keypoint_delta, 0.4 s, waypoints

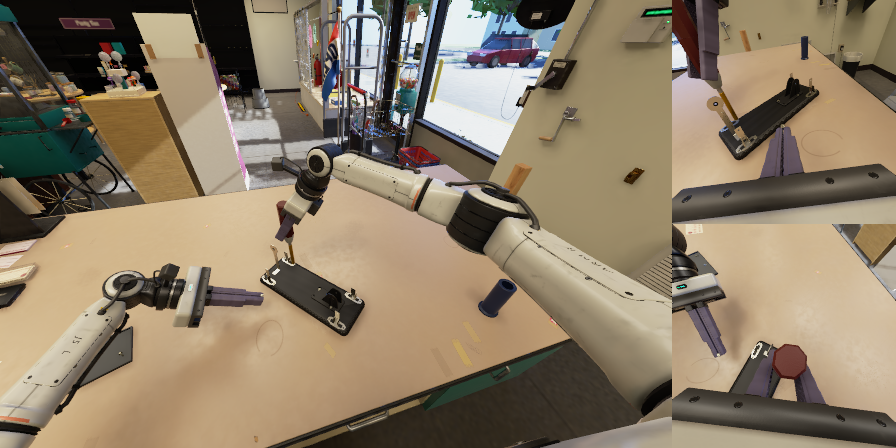R -146 416 470, -48 87 13, 26 0 97, 30. L -200 512 318, 83 50 24, 27 0 -96, 2. Base. Head -14 40. Camera 572, 0 64 77, 100 0 0

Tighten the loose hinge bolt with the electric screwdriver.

R500503501508501527492501469 L500500499498501506501500497 B500500500
